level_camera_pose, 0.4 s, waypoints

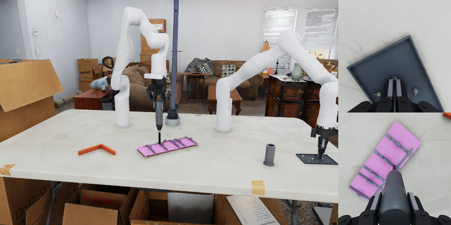R -51 307 1212, 0 100 1, -92 0 39, 37. L 717 514 1068, 0 100 0, -51 0 -86, 2. Camera 542, 0 28 96, 100 0 0
R487577553500600501408500539037 L679628517500600500449500414002

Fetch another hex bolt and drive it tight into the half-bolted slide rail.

R487578553500600501408499539000 L676619518499600501445500416000
